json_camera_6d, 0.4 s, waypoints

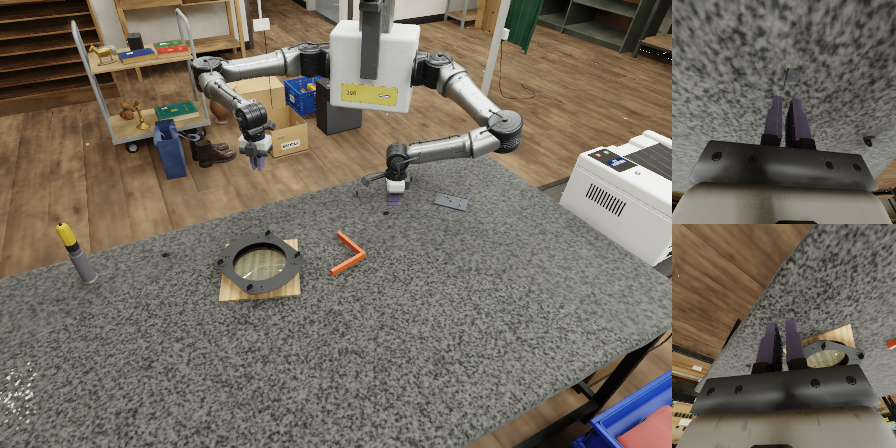R -258 -198 1410, 0 76 65, 97 15 -17, 9. L 194 -80 1454, 0 76 65, 1 -65 76, 9. Base. Camera 942, 0 -76 -65
{"right": {"position": [-0.258, -0.198, 1.410], "rotation": [0.230, -0.628, 0.743, 0.973, 0.151, -0.174], "gripper": 0.009}, "left": {"position": [0.194, -0.080, 1.454], "rotation": [-1.000, -0.008, 0.002, 0.006, -0.650, 0.760], "gripper": 0.009}, "base": [0.000, 0.000, 0.000]}

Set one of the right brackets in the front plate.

{"right": {"position": [-0.258, -0.197, 1.410], "rotation": [0.230, -0.628, 0.743, 0.973, 0.151, -0.174], "gripper": 0.010}, "left": {"position": [0.195, -0.044, 1.485], "rotation": [-1.000, -0.003, 0.005, 0.005, -0.644, 0.765], "gripper": 0.009}, "base": [0.000, 0.000, 0.000]}
